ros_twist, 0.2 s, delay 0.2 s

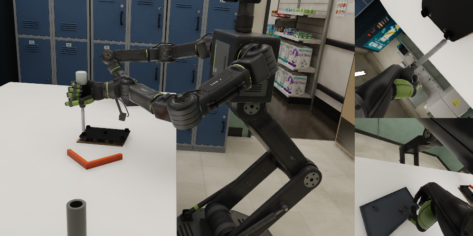R 410 -443 41, -13 -11 -99, -65 76 0, 0, tips 17 36 106, 19 58 108, 6 44 74, -10 40 66, -22 39 59. L 672 79 168, 86 51 -6, -50 86 13, 0, tips 35 -65 102, 20 -38 68, 5 -37 68, -9 -32 64, -22 -30 62. Base. Camera 553 1269 507, -22 -92 -31, -98 21 7

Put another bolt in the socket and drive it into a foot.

right_twist: {linear: {x: 0.000, y: 0.000, z: 0.000}, angular: {x: 0.00, y: 0.00, z: 0.00}}
right_gripper: {position: 0.001}
right_thumb: {thumb_x: 0.000, thumb_y: 0.000, thumb_z: 0.000}
right_index: {index_x: 0.000, index_y: 0.000, index_z: 0.000}
right_middle: {middle_x: 0.000, middle_y: 0.000, middle_z: 0.000}
right_ring: {ring_x: 0.000, ring_y: 0.000, ring_z: 0.000}
right_little: {little_x: 0.000, little_y: 0.000, little_z: 0.000}
left_twist: {linear: {x: -0.009, y: 0.011, z: 0.002}, angular: {x: 0.00, y: 0.00, z: 0.00}}
left_gripper: {position: 0.000}
left_thumb: {thumb_x: 0.000, thumb_y: 0.000, thumb_z: 0.000}
left_index: {index_x: 0.000, index_y: 0.000, index_z: 0.000}
left_middle: {middle_x: 0.000, middle_y: 0.000, middle_z: 0.000}
left_ring: {ring_x: 0.000, ring_y: 0.000, ring_z: 0.000}
left_little: {little_x: 0.000, little_y: 0.000, little_z: 0.000}
cmd_vel: {linear: {x: 0.000, y: 0.000}, angular: {z: 0.00}}
